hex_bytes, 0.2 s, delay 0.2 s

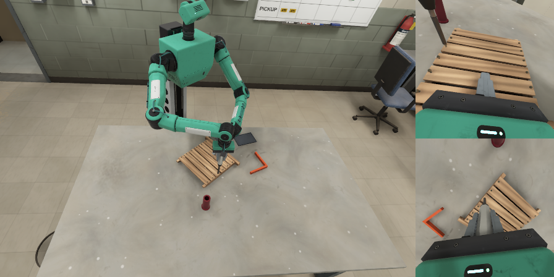R 146 943 742, -1 100 -1, -100 -1 -6, 27. L 125 1085 894, -60 56 -57, -69 0 73, 0. Base. Camera 1127, 6 73 68, 100 -8 0

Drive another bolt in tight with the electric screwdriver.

7F980481F800800800DFE800800800800800800FFF800800800
